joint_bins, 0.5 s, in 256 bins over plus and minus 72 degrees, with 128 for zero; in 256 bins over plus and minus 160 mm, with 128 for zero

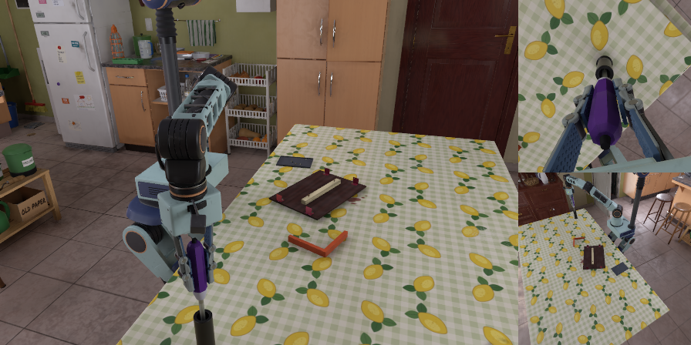R joints 40 54 -49 52 37 87 -39, 352 -551 216, 0 0 -100, -60 -80 0, 28. Torso joints 277. Base. Camera 677 -1083 726, -31 85 -43, 94 33 -3

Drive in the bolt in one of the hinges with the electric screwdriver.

132 125 129 114 126 142 133 3 128 128 128 128
